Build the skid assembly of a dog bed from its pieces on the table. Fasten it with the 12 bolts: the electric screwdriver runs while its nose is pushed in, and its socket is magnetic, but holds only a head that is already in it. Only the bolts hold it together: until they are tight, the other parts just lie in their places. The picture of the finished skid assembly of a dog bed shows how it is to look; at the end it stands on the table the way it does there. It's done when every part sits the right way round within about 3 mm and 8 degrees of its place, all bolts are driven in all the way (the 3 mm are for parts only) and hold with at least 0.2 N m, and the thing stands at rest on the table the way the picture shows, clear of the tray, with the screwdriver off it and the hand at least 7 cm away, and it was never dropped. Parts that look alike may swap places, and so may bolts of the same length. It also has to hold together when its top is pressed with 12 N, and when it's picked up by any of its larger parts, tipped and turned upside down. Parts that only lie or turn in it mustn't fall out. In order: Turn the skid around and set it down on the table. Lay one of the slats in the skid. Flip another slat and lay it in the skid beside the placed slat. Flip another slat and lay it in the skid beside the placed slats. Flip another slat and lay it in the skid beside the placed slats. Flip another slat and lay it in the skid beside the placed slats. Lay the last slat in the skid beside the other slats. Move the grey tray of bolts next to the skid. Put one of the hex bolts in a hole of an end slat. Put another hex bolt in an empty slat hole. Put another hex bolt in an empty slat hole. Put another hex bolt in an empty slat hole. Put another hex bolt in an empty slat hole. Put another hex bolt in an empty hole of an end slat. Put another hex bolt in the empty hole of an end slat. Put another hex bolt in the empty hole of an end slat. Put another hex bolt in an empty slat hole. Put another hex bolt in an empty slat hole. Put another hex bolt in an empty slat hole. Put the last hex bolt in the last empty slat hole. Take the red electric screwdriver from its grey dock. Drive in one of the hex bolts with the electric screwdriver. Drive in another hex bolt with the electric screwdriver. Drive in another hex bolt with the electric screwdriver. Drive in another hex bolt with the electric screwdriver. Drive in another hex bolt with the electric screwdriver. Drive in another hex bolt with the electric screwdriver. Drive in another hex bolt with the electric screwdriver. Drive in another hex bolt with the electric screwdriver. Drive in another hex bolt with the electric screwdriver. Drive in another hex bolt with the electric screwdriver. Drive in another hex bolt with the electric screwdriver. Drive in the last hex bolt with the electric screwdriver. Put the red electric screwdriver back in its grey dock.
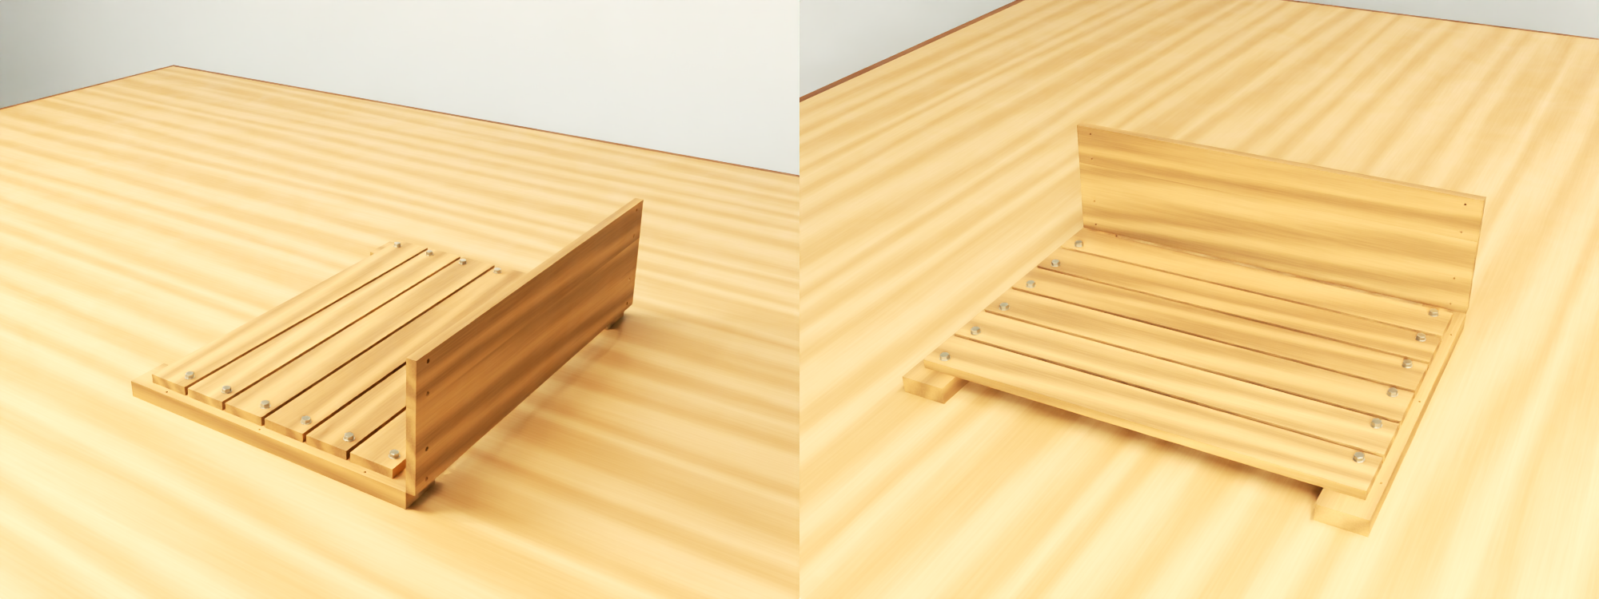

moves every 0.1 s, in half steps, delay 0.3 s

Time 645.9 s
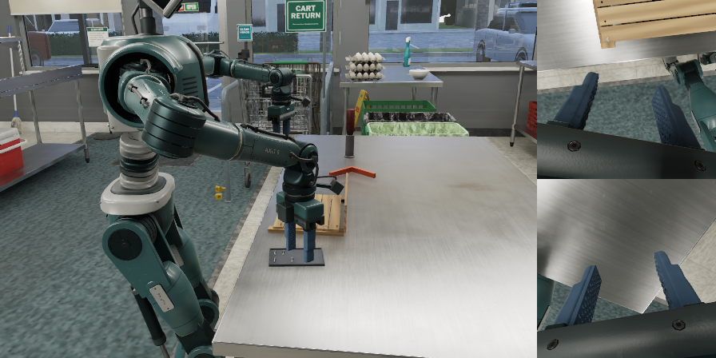C518 R511622489500600499552499415056e457541440 L505603656500600500452500412056e447541701

B496466479
B497466479
B497467480
B497469481
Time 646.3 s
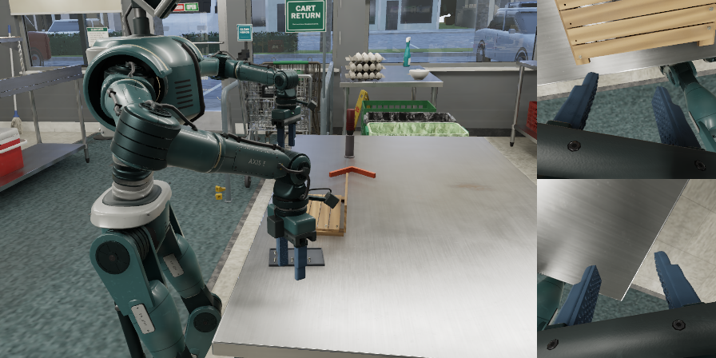C518 R505622469500600499547499412056e448541423 L509603636500600500447500415056e454541684

B497473483
B498477485
B499482489
B499487492
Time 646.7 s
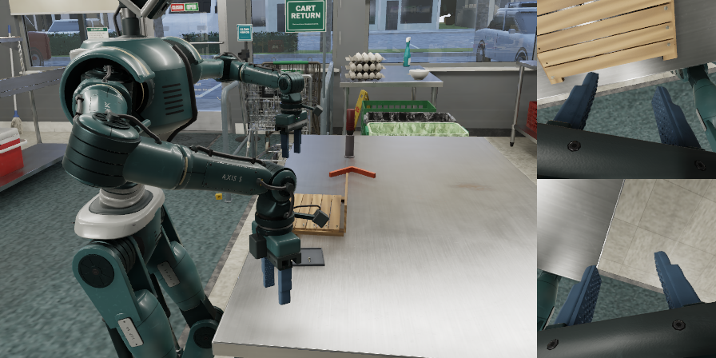C518 R497622450500600499541499409056e438541408 L512602616500600500442500418056e459541668

B499493496
hold
hold
hold
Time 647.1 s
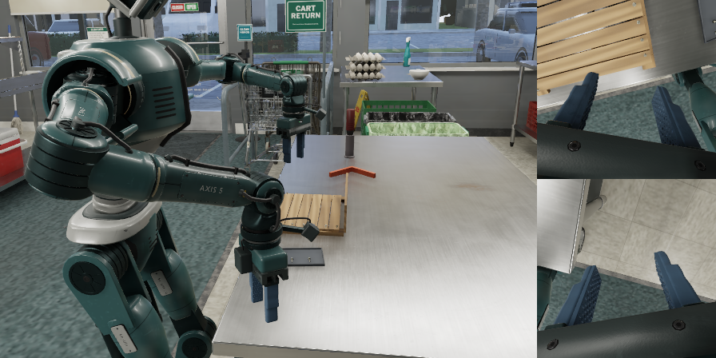C518 R493622440500600499538499408056e433541401 L513603606500600500440500420056e462541660

hold
hold
hold
hold
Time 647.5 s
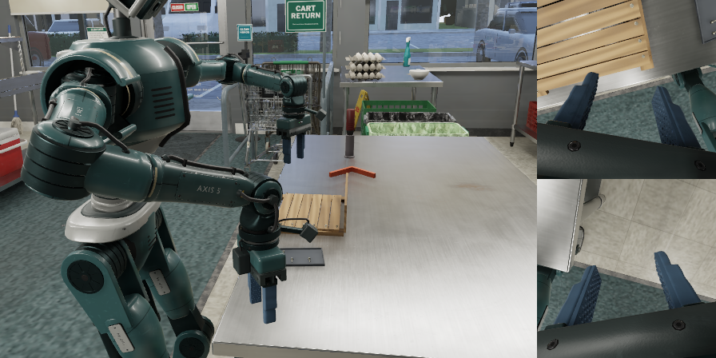C518 R493622440500600499538499408056e434541401 L513603606500600500440500420056e462541660

hold
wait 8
L498502499500498500503
L498510490503488505500
L494518482506474511493
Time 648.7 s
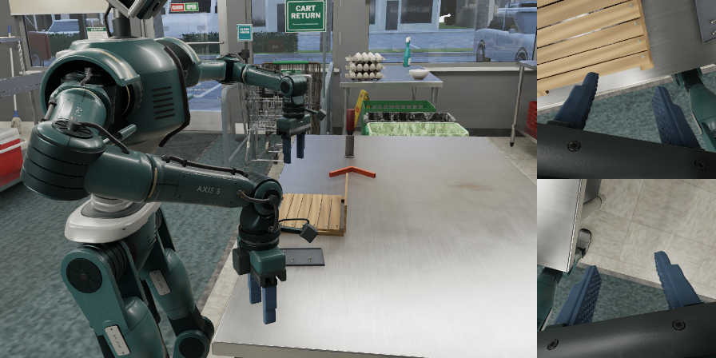C518 R493622440500600499538499408056e434541401 L513603606500600500440500420056e462541660

L494522479508468512500
L493524478506468511494
L493526478505468512500
L493526478504466514500
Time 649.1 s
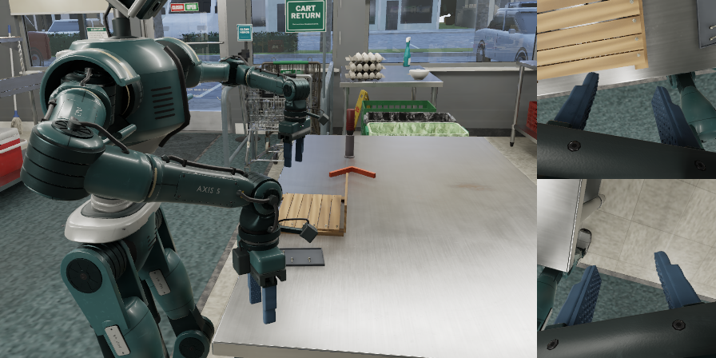C518 R493622440500600499538499408056e434541401 L512606602494600503454500411052e467543657

L493524478504466514500
L493524478504468514496
L494524476502468513500
L494522476501468514500
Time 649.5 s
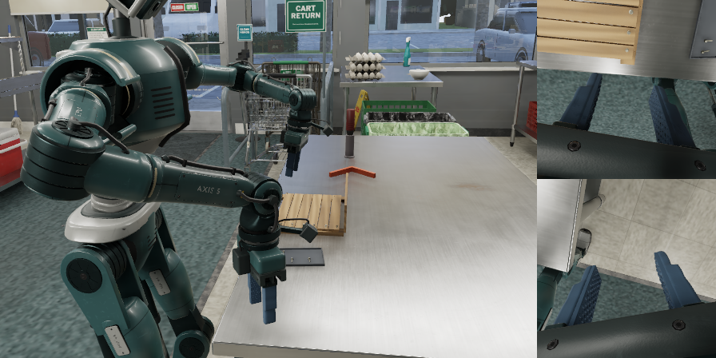C518 R493622440500600499538499408056e434541401 L510611597483598504478500403050e473547653

L494522476501468514500
L494526476500468513496
L494526476497468513500
L494526476497466513500
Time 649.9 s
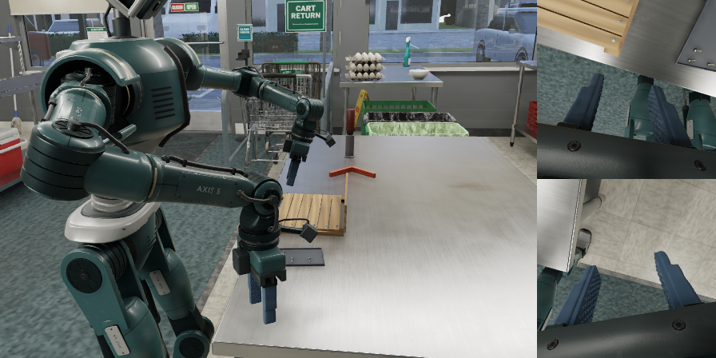C518 R493622440500600499538499408056e434541401 L509617592471596500503501400046e477551649

L494524476497466513500e508510491
L494524476495468515496
L495524478494468513500
L495524478494468513500
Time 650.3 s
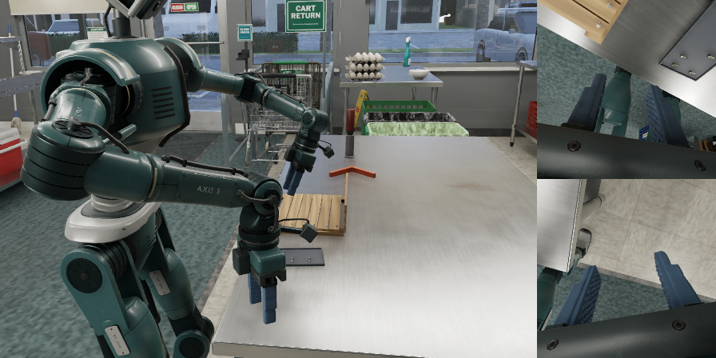C518 R493622440500600499538499408056e434541401 L508622587463592490528500404042e478554647

L497524479492468512500
L497524479492466512496
L497524479492466512500
L495526478492468509500
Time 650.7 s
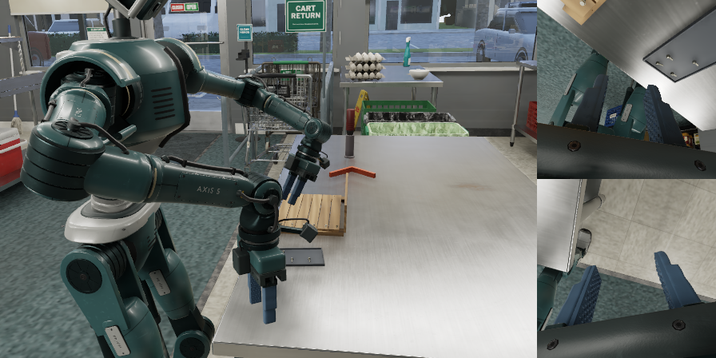C518 R493622440500600499538499408056e433541401 L507628582458587475551500414038e478558646

L495526478492468509500
L495526478489468509496
L497524479488468508500
L499522480488466508500
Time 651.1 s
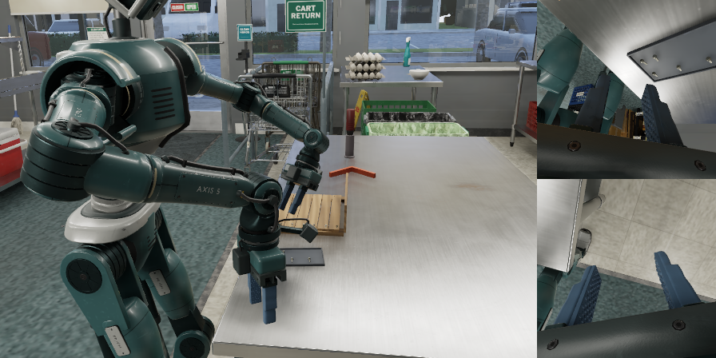C518 R493622440500600499538499408056e433541401 L506633577459582460571501430034e476561646

L499524480488466508500
L497526479488468508495
L495526478488468505500
L494526479486466504500
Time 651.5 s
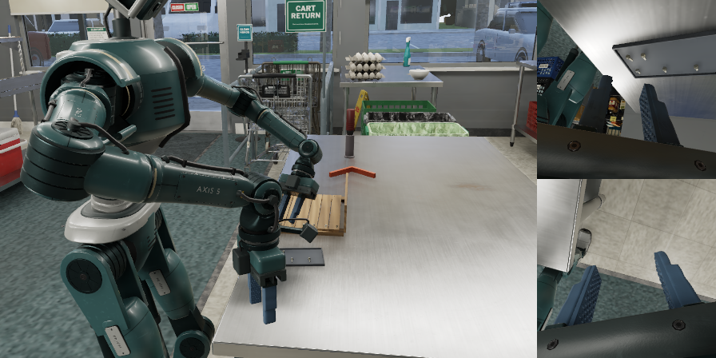C518 R493622440500600499538499408056e433541401 L506639572466575443586501450030e472565647

L494526479486466504500
L497526479486468504497
L497528485487470502500
L498530490489472501500e477516502
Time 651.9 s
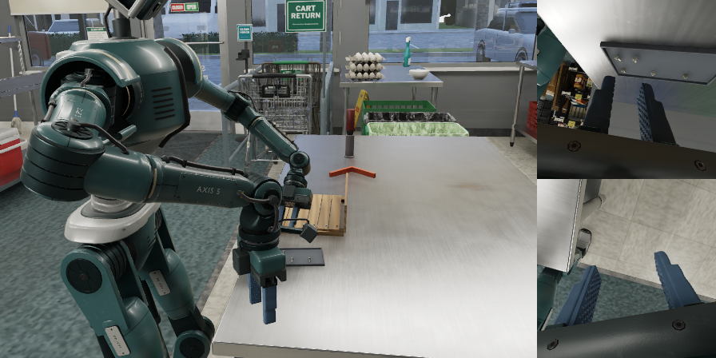C518 R493622440500600499538499408056e433541401 L505645568480567429596501473025e466569649

L498520496492482501500
hold
hold
hold
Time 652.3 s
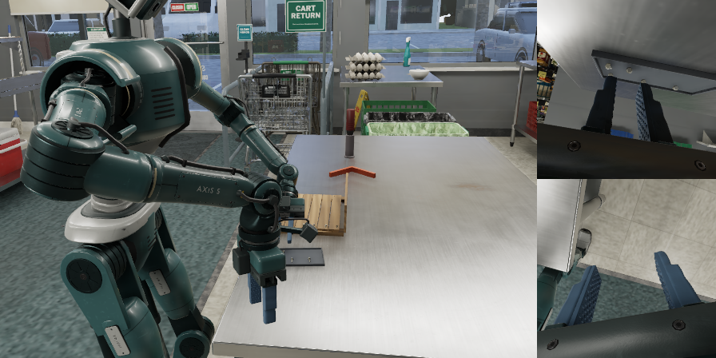C518 R493622440500600499538499408056e433541401 L504650565493560421600501492022e462573649

hold
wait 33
L500500500500500500495
L501502496
L499502492
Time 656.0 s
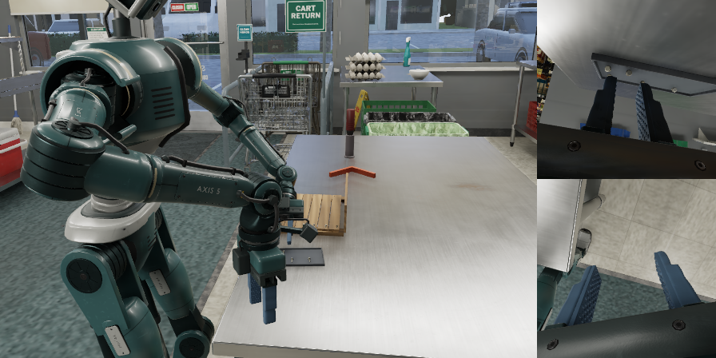C518 R493622440500600499538499408056e434541401 L504650565493560420600501492022e461573649

L499502489
L501504490501502498500
L501504490501502498496
L501504490
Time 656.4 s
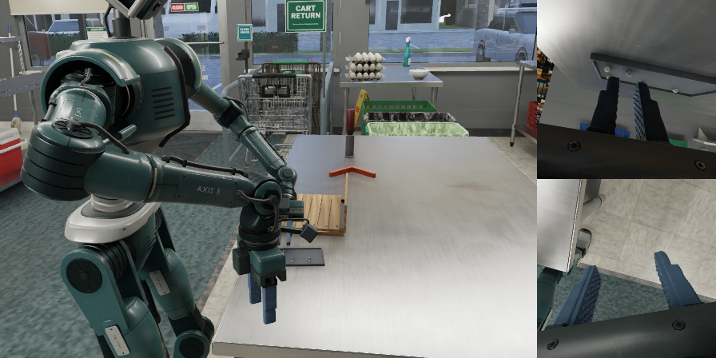C518 R493622440500600499538499408056e434541401 L504651564493560420600501492017e462574649

L499504489
L501506490
L501506490500502500500
L501504493
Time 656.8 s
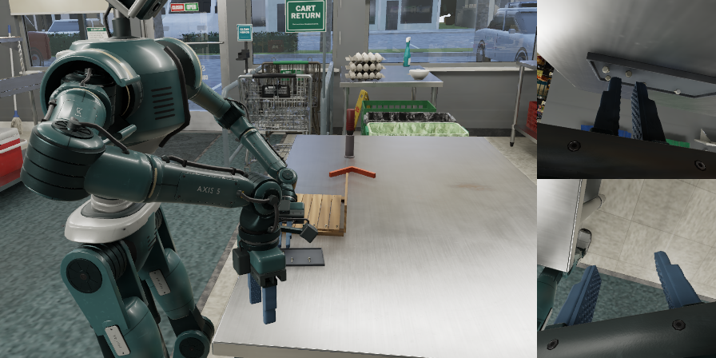C518 R493622440500600499538499408056e434541401 L504652561493561421600500492013e463575647

L500504497
hold
L497504500
L498506499
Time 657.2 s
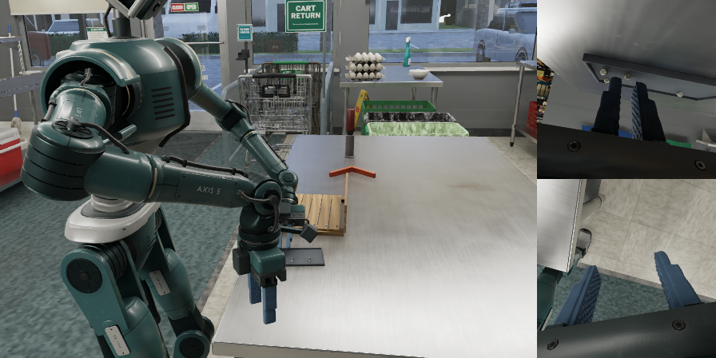C518 R493622440500600499538499408056e434541401 L505653560492561421600500491013e464576646

L500506500
L502504501
hold
L500504500
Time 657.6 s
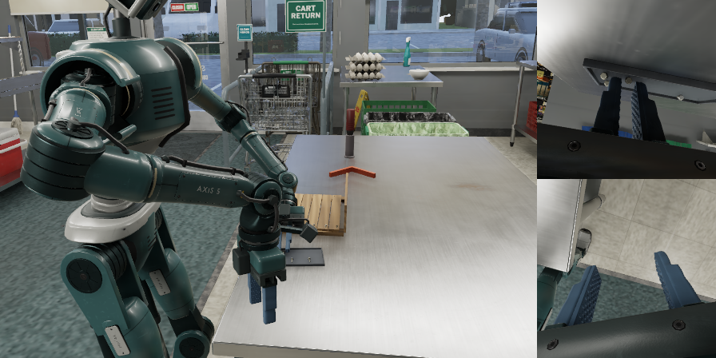C518 R493622440500600499538499408056e434541401 L504654560492561421600500491013e463576646

hold
L500500500
hold
hold
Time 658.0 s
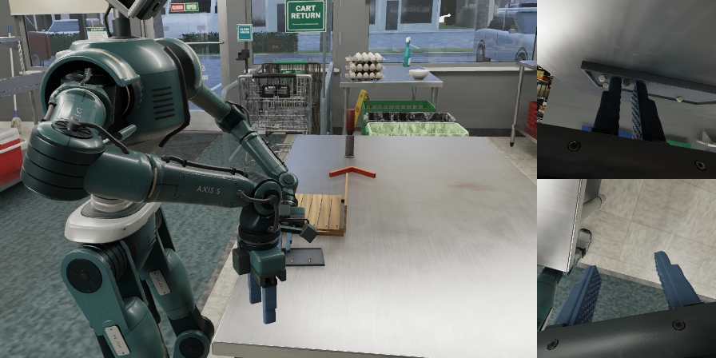C518 R493622440500600499538499408056e434541401 L504654560492561421600500491013e463577645

L499500502
hold
L500500500
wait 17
L500500500500500500487
hold
hold
hold
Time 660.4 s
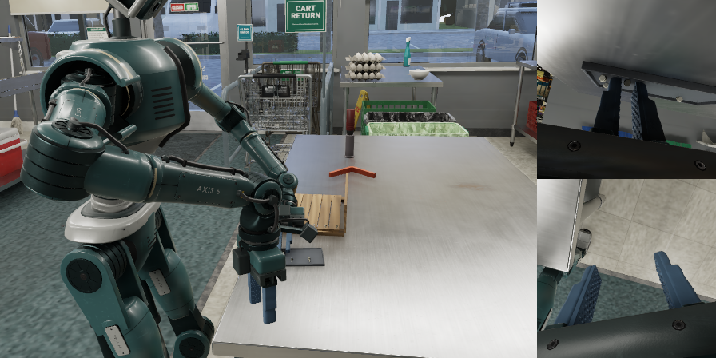C518 R493622440500600499538499408056e434541401 L504654560492561421600500491012e463577645

L500492500
L500472503506504500500
L507460517511508499500
L522464548520514499500
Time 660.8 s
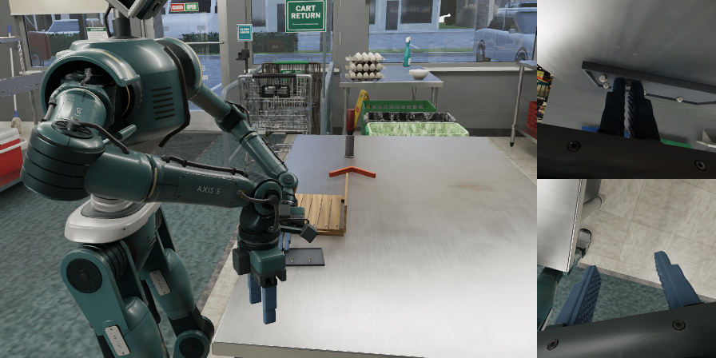C518 R493622440500600499538499408056e434541401 L504653560492561421600500491006e463576646

L537474577527520497500
L544486593529522494500
L546494597529524494500
L547496599529524494500
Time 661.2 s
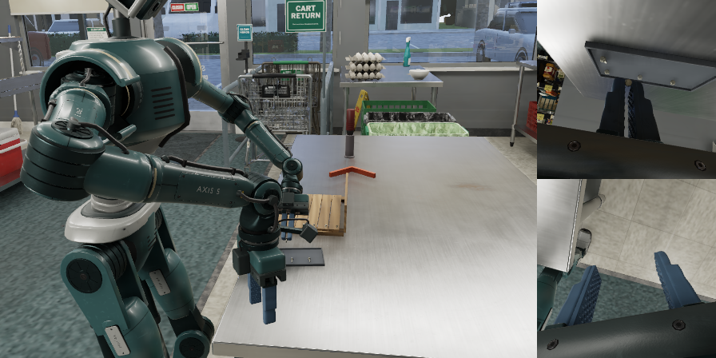C518 R493622440500600499538499408056e434541401 L509646570486572431598500481006e467567649

L549498600529522491500
L550498601529522488500e520476499
L549496603527522487500
L546496600527522487500
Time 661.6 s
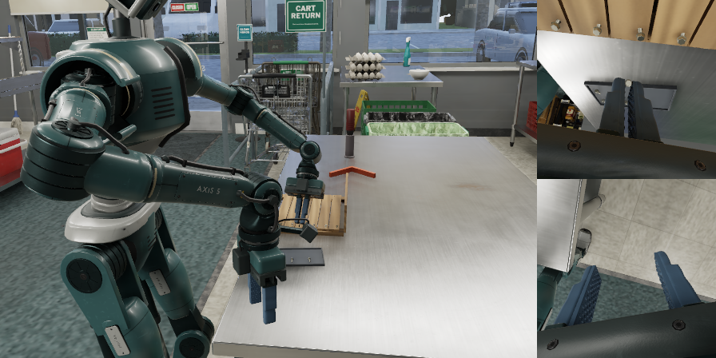C518 R493622440500600499538499408056e434541401 L519645592481586452593501464006e471562650

L543498597527522487500
L541498599527524484500
L543496600526524482500
L540494601524522481500
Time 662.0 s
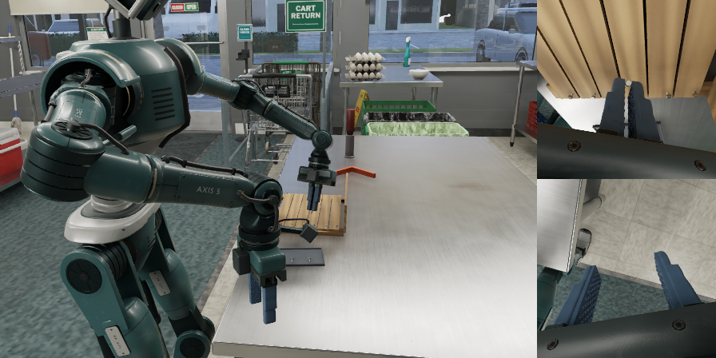C518 R493622440500600499538499408056e433541401 L530644614484595474586501448006e474559649

L541494599524522481500e500484506
L543494597523522480500
L544494596521522479500
L544496596521522479500
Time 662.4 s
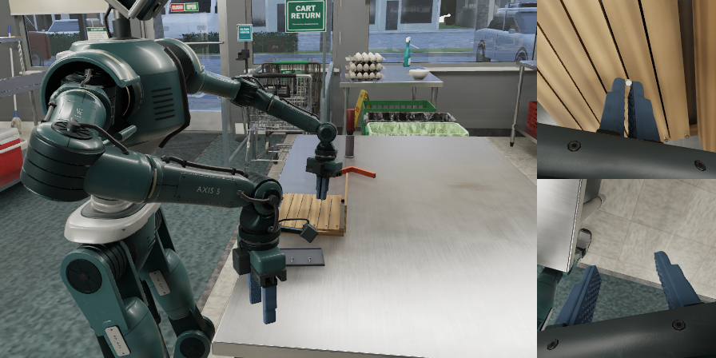C518 R493622440500600499538499408056e433541401 L539643636494600494575500434006e474556650

L540504585520520480500
L527516560516516482500
L515520534509510487500
L505512515504504493500
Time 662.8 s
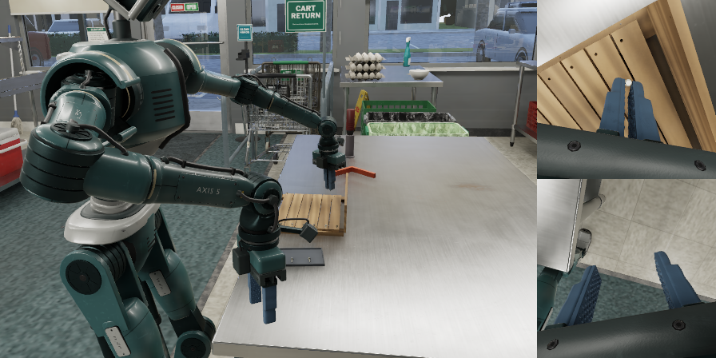C518 R493622440500600499538499408056e433541401 L548643657510599509563501423006e474556650

hold
hold
hold
hold
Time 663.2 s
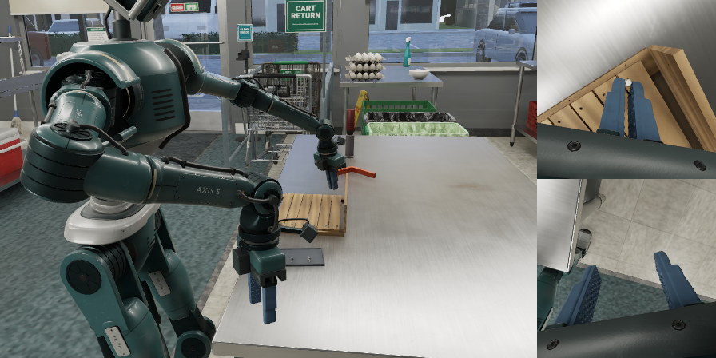C518 R493622440500600499538499408056e433541401 L550645662517598513559500420006e474557650

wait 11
L498508496
L497516495
L497518495
L498516493
L500514494
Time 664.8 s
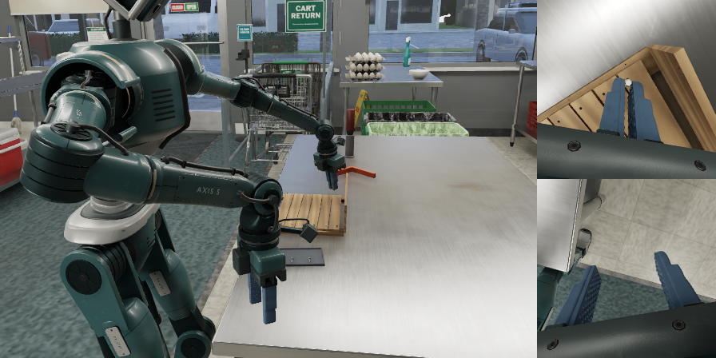C518 R493622440500600499538499408056e433541401 L550646661517598513560500420006e474558649

L498510499
L500506500
L502504501
L500504500
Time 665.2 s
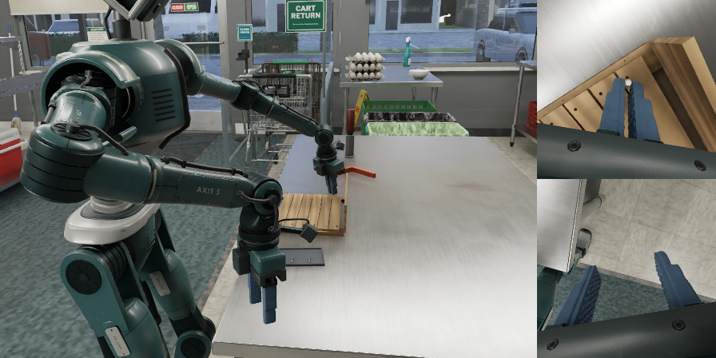C518 R493622440500600499538499408056e433541401 L550650660517598513560500420006e474560648

hold
hold
hold
hold
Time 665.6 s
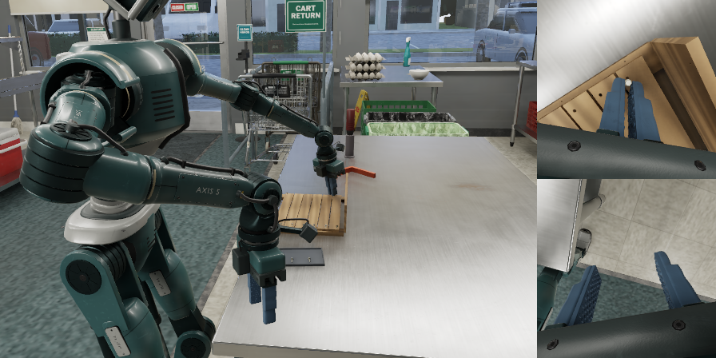C518 R493622440500600499538499408056e433541401 L550650660517598513560500420006e474560648

hold
hold
hold
hold
hold
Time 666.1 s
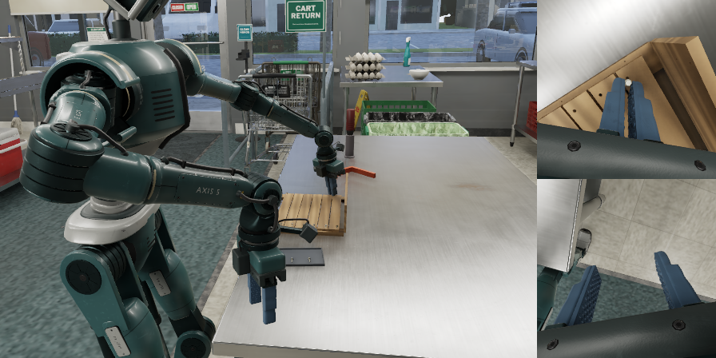C518 R493622440500600499538499408056e433541401 L550650660517598513560500420006e474560648

hold
L502504501
hold
L502504504
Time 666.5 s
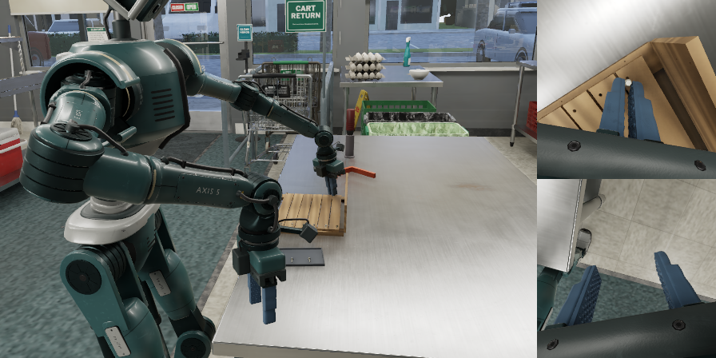C518 R493622440500600499538499408056e433541401 L550650660517598513560500420006e474560648

hold
L502504504
L503504503
L503504503
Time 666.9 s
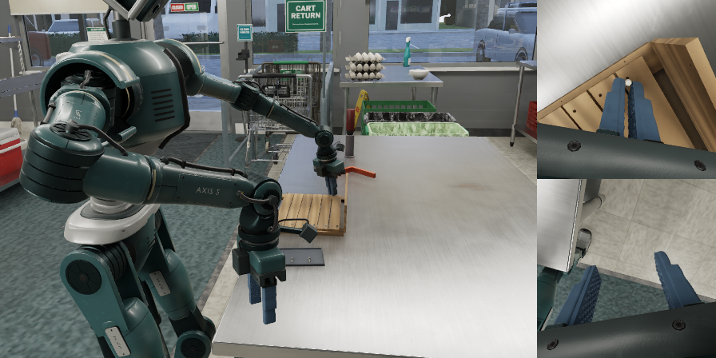C518 R493622440500600499538499408056e433541401 L550650660517598512560500420006e475560648

L503504505
hold
L503502503
L505500504
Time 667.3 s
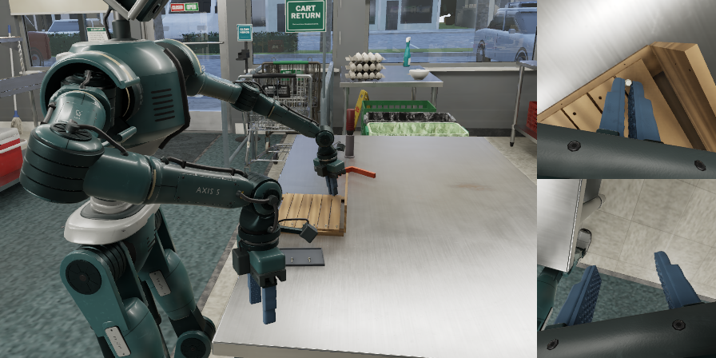C518 R493622440500600499538499408056e433541401 L550650661517598513560500420006e475561647

L505500504503500497500e504494495
L503502503507500492500
L499504502510500488500
L499502502512500486500
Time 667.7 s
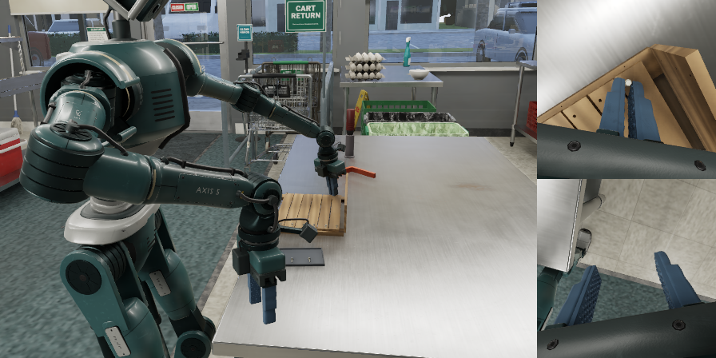C518 R493622440500600499538499408056e433541401 L551651661517598512559500420006e476560647

L497502500510500485500
L497504500510500485500
L497504500506500490500
hold
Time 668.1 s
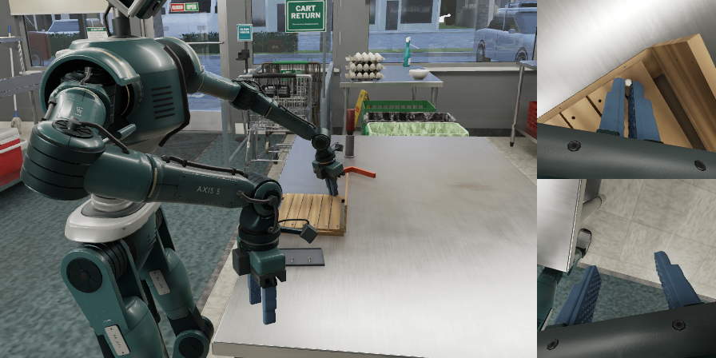C518 R493622440500600499538499408056e434540401 L551651661525595520560501420006e472558650

hold
L498500499502500501500
hold
hold
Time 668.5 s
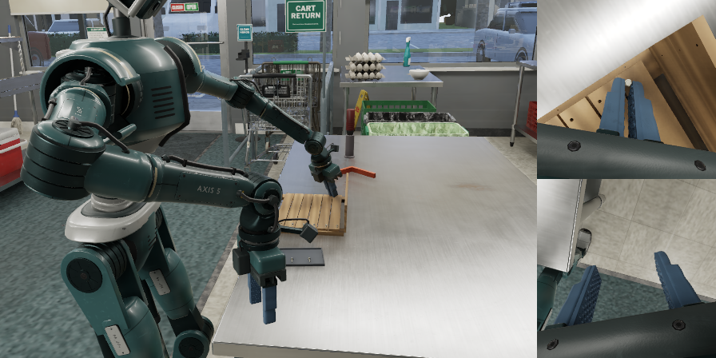C518 R493622440500600499538499408056e434540401 L550651661532592523559500420006e471558651

hold
hold
hold
hold
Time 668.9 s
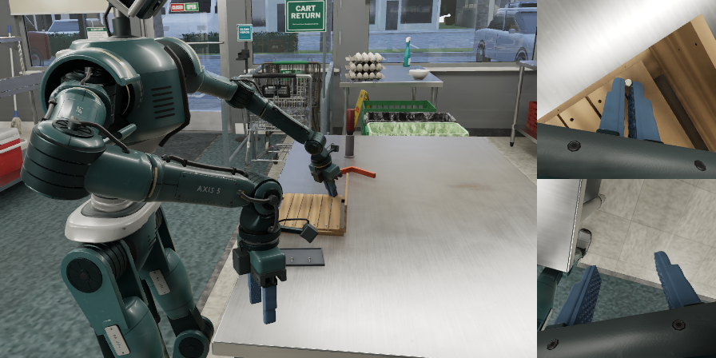C518 R493622440500600499538499408056e434540401 L550651661532592524559500420006e471558651

hold
hold
hold
L499500502
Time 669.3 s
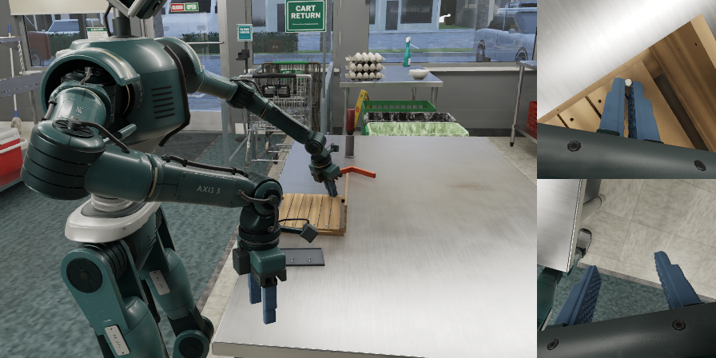C518 R493622440500600499538499408056e434540401 L550651661532592524559500420006e471558651

hold
hold
hold
hold
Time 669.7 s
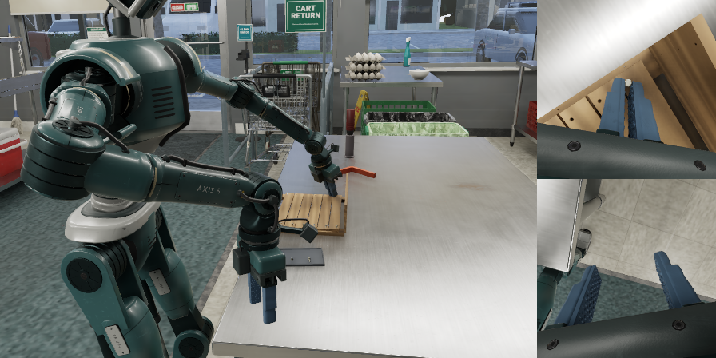C518 R493622440500600499538499408056e434540401 L550651661532592524559500419006e471558651

hold
hold
hold
hold
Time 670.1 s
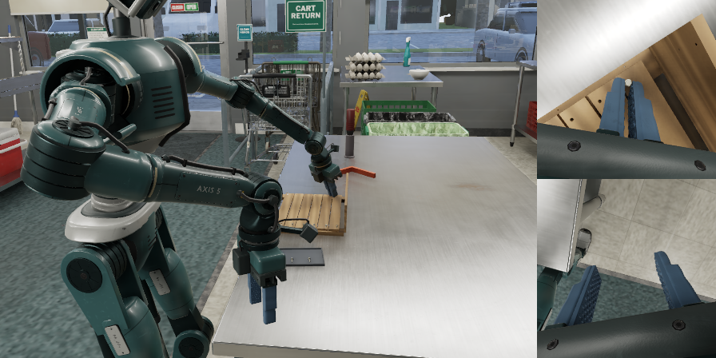C518 R493622440500600499538499408056e434540401 L550651661532592523559500419006e471558651

hold
hold
hold
hold
hold
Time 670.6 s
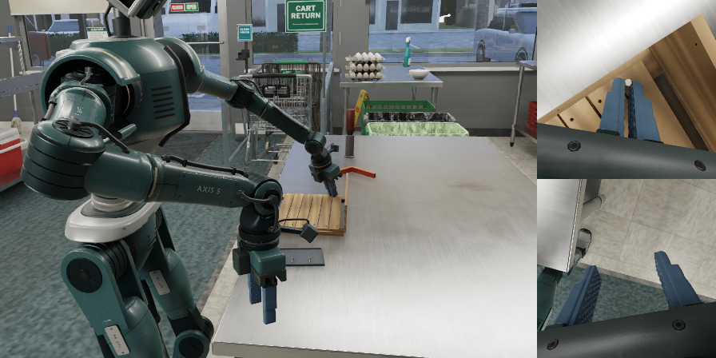C518 R493622440500600499538499408056e434540401 L550651661532592523559500419006e471558651

hold
hold
hold
hold
hold
